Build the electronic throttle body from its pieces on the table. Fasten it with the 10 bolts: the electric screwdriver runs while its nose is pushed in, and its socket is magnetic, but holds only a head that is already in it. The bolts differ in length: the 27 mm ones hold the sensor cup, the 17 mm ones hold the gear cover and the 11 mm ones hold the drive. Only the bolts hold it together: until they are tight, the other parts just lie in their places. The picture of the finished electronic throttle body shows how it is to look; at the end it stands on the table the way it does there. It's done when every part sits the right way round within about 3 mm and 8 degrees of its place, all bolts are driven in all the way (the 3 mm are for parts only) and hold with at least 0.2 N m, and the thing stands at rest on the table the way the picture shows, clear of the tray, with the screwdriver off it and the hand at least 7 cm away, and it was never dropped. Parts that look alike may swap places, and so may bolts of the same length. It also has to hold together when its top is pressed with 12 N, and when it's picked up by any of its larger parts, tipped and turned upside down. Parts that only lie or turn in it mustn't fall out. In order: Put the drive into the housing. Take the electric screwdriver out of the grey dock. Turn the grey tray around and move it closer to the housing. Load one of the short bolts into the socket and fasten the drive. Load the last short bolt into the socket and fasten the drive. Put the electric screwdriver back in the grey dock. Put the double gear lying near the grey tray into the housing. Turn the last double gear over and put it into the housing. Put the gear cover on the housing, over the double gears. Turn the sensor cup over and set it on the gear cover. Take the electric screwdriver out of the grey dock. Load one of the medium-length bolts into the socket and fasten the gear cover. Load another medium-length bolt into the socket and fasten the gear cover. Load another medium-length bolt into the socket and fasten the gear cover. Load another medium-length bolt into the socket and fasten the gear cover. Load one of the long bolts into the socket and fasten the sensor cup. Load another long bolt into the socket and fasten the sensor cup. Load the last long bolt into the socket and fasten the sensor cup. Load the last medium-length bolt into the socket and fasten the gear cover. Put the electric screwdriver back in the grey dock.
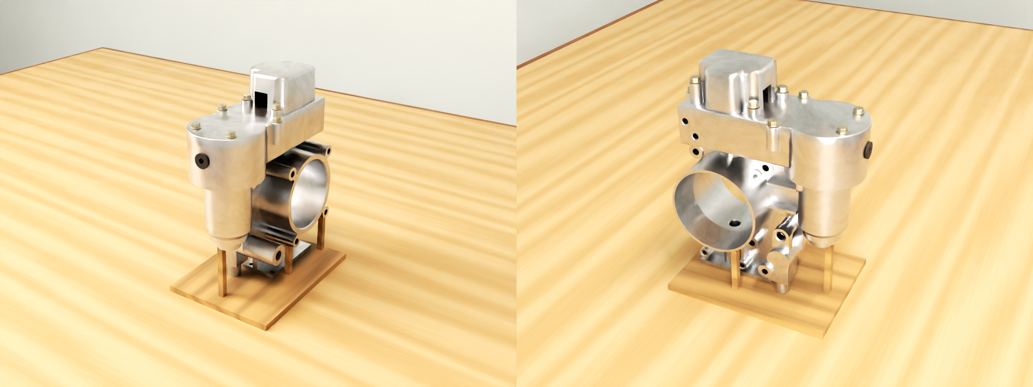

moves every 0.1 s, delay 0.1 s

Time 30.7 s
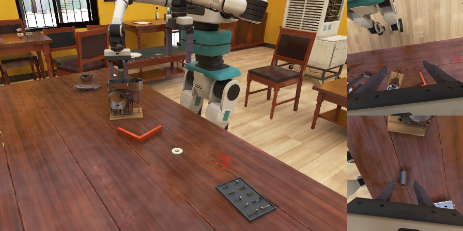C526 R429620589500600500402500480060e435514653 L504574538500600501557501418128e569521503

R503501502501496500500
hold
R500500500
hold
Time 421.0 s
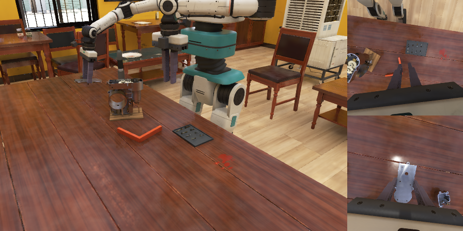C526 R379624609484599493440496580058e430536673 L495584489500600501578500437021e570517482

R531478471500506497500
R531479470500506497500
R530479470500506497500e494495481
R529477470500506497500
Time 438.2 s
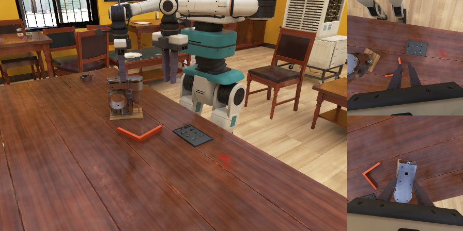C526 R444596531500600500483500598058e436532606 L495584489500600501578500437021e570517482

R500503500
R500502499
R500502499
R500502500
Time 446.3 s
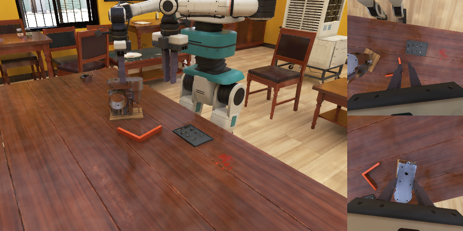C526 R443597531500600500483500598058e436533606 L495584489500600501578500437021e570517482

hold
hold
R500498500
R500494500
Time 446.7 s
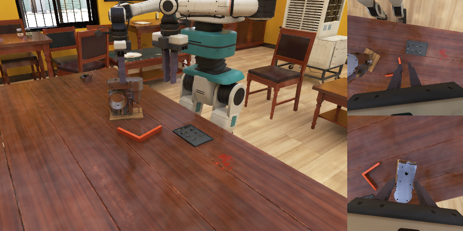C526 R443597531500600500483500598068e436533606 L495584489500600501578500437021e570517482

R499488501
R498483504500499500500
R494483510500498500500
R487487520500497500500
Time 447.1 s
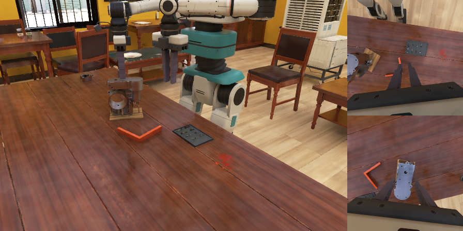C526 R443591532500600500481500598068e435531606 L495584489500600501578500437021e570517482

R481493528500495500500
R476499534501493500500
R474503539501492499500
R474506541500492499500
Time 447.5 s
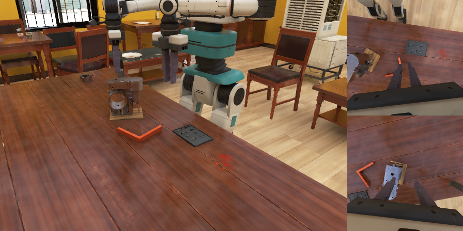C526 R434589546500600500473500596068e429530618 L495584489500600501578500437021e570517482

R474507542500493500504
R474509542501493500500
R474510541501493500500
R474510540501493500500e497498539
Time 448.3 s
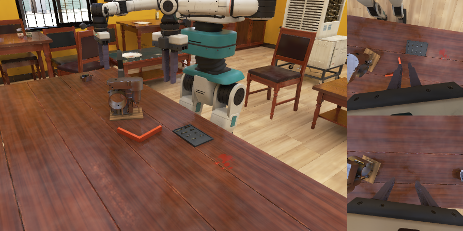C526 R411597583500600500452500588072e424531655 L495584489500600501578500437021e570517482

R474510539500493500500
R474511538500493500500
R474513538501493500500
R473513538500492500500
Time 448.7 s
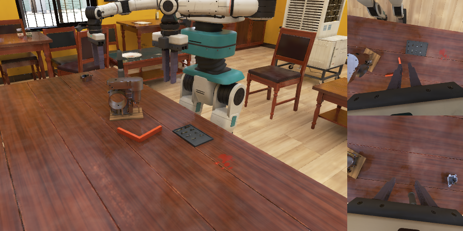C526 R400602600500600500443500582069e427531669 L495584489500600501578500437021e570517482

R473513538500492500500
R473512538500493501500
R473511539500493501500
R474511539500493500500
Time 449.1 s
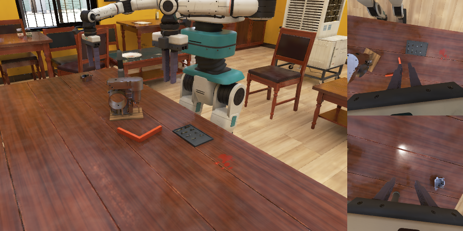C526 R388608618500600500433500575069e430530678 L495584489500600501578500437021e570517482

R475511539501493500500
R474511539501493501500
R473512540500493501500
R473512539500493501500
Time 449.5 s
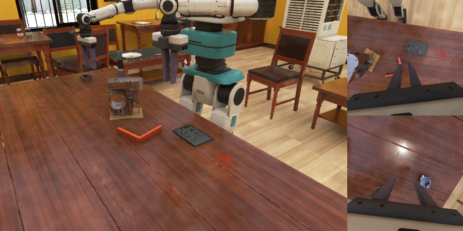C526 R377613635501600500426500567069e433530682 L495584489500600501578500437021e570517482

R475512536500493500500
R477512532500493500500
R481511526500494501500
R487508519501496501500
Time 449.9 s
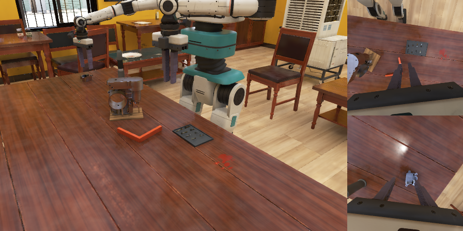C526 R366618651501600500419501559069e433532681 L495584489500600501578500437021e570517482

R492504511501498501500
hold
R499500501
hold
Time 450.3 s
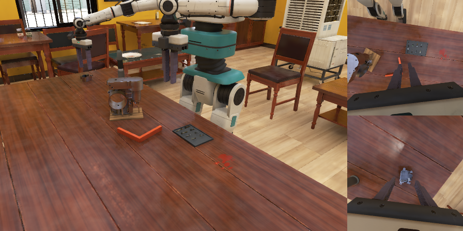C526 R364620655500600500417500556069e432533680 L495584489500600501578500437021e570517482

hold
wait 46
R499504500
R498510500e497501494
R498518499
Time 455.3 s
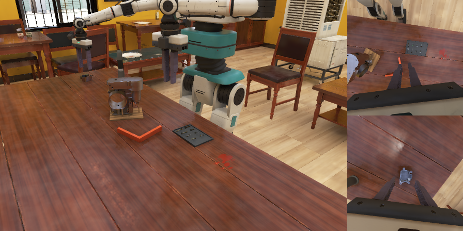C526 R364620655500600500417500556069e432534679 L495584489500600501578500437021e570517482

R497523499
R498524500
R498519500
R498514500
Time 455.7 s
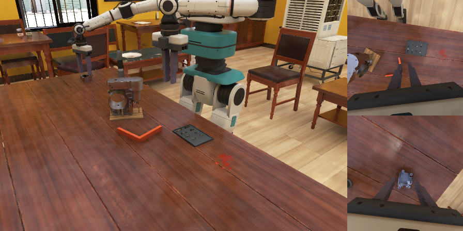C526 R363629655501600500417500556069e430537675 L495584489500600501578500437021e570517482

R499509500
R500505500
R500502501
hold
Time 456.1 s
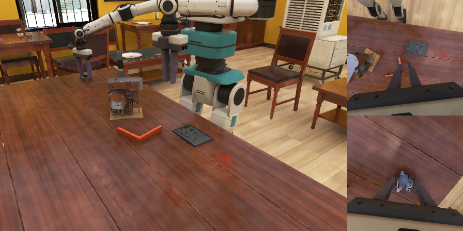C526 R362634655500600500417500556069e430539672 L495584489500600501578500437021e570517482

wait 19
R500500500500500500460
R500500500500500500460
R500500500500500500460
hold
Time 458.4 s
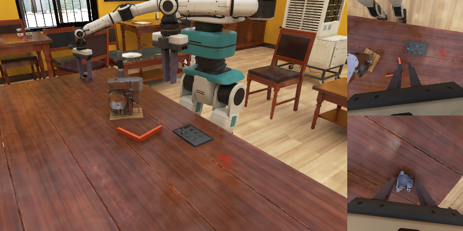C526 R362634655500600500417500556069e430539672 L495584489500600501578500437021e570517482

hold
R500500500500500500460
R500500500500500500490
R500500500500500500490
R500500500500500500490
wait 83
R500498500 L499498502501500501503
R500494501 L496495507504500504500
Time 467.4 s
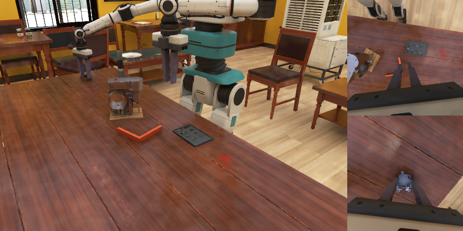C526 R362634655500600500417500556052e430539672 L495584489500600501578501437021e570517482

R503488498499500499500 L492493515509499509512
R509481491497501497500 L486491525515498514500
R517476483495502494500 L482488534520498518522
R525476474492503492500 L479485537523498521500
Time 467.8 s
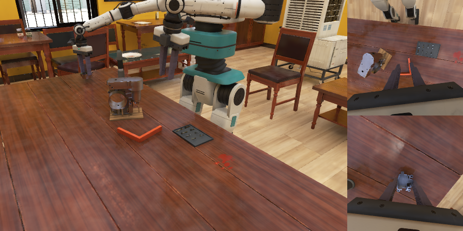C526 R365628653503600497418504557052e431537675 L490580498484597518577524441042e575519481

R531477469491504490500 L478483538524497522510
R534477468490505489500 L478480539525497522500
R534478467489505488500 L478478540526498522510e522522503
R534478467489504487500 L479478540526498523500
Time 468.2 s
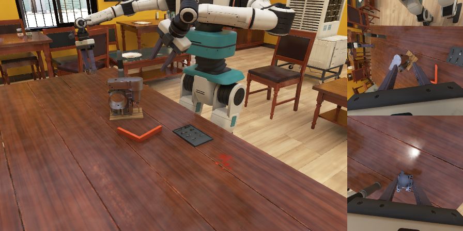C526 R378617639516597483424523561052e432533681 L481572515455574550564566461062e586528481

R536478465490504487500 L479479539526498522506
R538478464490504488500 L479480538526499522500
R538478464490504488500 L481480535525499521500
R535478466490504487500 L485482531523499519500
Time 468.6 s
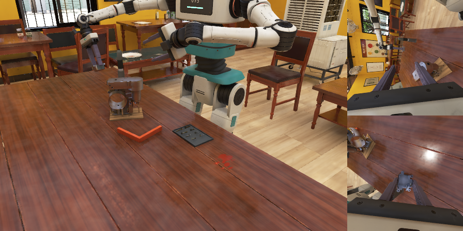C526 R394607623531589467434545560052e434531685 L472563532436532570539592494069e591541484

R533477465490504486500 L489485525518499516500
R532477465491504487500 L492490516512499511500
R532477464491503487500 L496494509507500506504
R532475463491503487500
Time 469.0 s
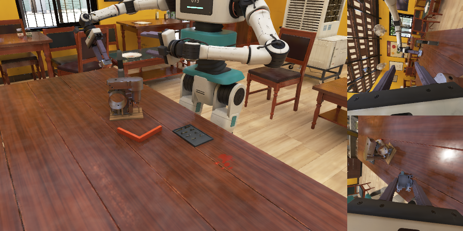C526 R408597607545576453448565555052e435531686 L468557541431501573520597517069e590557490

R533476463491503487500e499499498
R534477466491503487500 L500500501
R534477467491503486500 L500500501500500500497
R533477467491503486500
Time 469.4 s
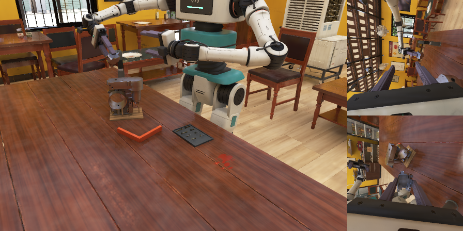C526 R423586591556559441465581547052e435531685 L468557542431500573519597518073e590559491

R532476466492502487500
R531475465492502487500 L500500500500500500507
R532475465492502486500
R534475467492502486500
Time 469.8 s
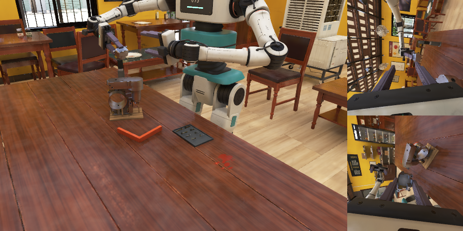C526 R437576575564538433484592537052e434534683 L468557542431500573519597518070e590559491

R533475468492502486500
R532476468492501486500
R531477469492501487500
R529478472492501488500e497511486
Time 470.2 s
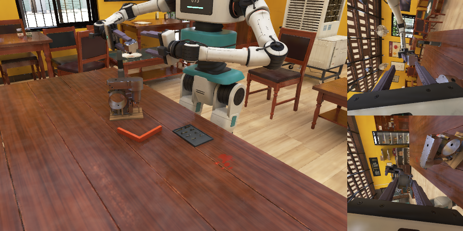C526 R452565561568516428505597526052e433539679 L468557542431500573519597518070e589559491

R525481477494501490500
R517487485496501493500
R509492492498500496500
R503497497499500498500
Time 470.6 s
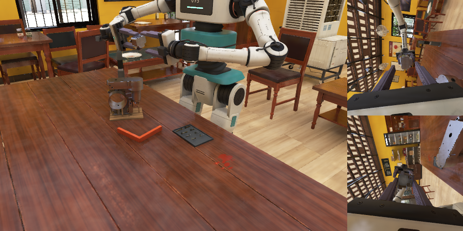C526 R461558552568501427518597518052e432543673 L468557542431500573519597518070e589559491

hold
hold
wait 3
B500500499
R498497502 L498498502500501500500 B500500490
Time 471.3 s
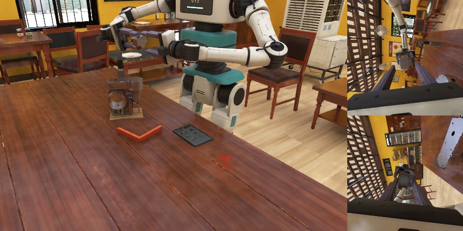C526 R461557551568500427519597517052e432544673 L468557542431500573519597518070e589559491

R495497508500502500500 L494498507500503500500 B500500474
R490499516500505500500 L488499514500505500500 B500500457
R488500521499506500500 L486499520500506500500 B500500445
R490500521499506500500 L488500520500505500500 B500500438
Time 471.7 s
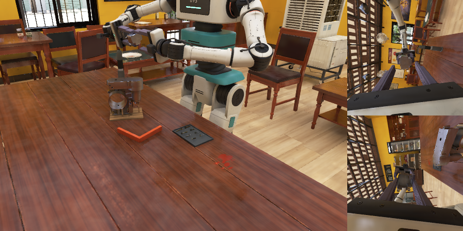C526 R453556565557500418521597514052e438542686 L459556555443499582521597515070e576560489

R495500515500504500500 L492500513500504500500 B500500438
R498499506 L498500506 B500500444
R501499497500499500500 L502500497500499499500 B500500455
R503500488500497500500 L504500488500496500500 B500500470
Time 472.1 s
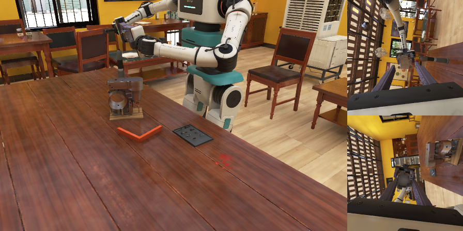C526 R445556589536500407523597509052e459539712 L448556578464499593524596510070e545561489

R505500480500495500500 L506500481500494500500 B500500488
R506500476500493500500 L508500477500494500500
R505500479500494500500 L508500479500495500500
R503500488 L505500488500497500500
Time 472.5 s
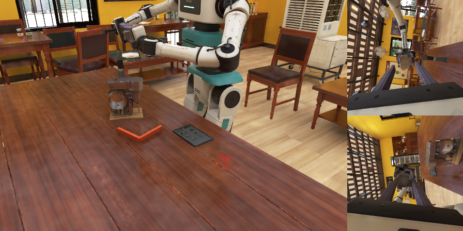C526 R447556584541500409523597510052e459543710 L450557573459500591524596511070e547560486

R501500496
R500500499500500500500 L500500500
hold
R500502499 L500503499
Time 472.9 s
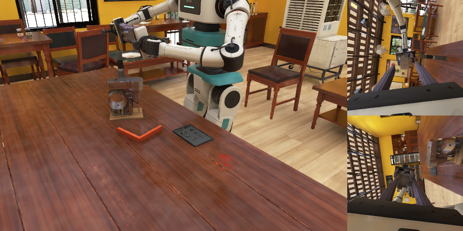C526 R447557582542500409523597511052e457544707 L451556571458500591524596512070e550559485

hold
hold
L500500500
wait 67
L500500501
L499500504
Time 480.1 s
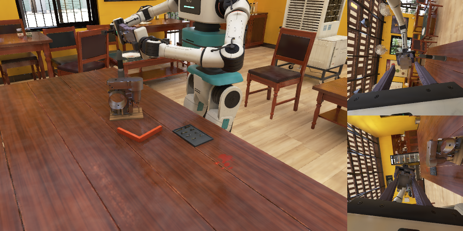C526 R447557582542500409523597511052e457545707 L451557571458500591524596512070e550560485

L499500509499500500500
L497500512499500501500
L496501513499500501500
L496501512
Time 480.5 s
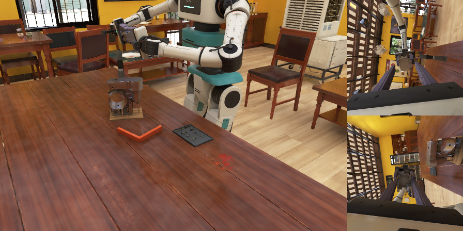C526 R447557582542500409523597511052e457545707 L450557574458500591523597511070e549560486

L496500510
L496500509
L496500508
L497500505
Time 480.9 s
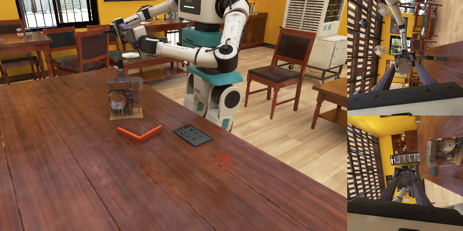C526 R447557582542500409523597511052e457545707 L448557579458500591523597510070e545561488

L498500503
hold
hold
hold
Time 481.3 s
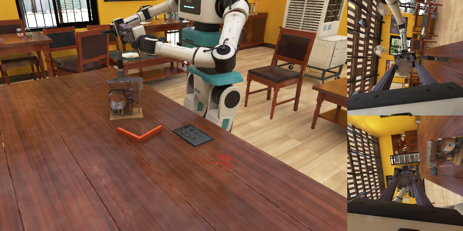C526 R447557582542500409523597511052e457545707 L447558581458500591523597510070e544561488

hold
hold
hold
L500500500500500500460
L500500500500500500460
L500500500500500500460
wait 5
L500500500500500500460
L500499500500500500490
L500499500500500500490
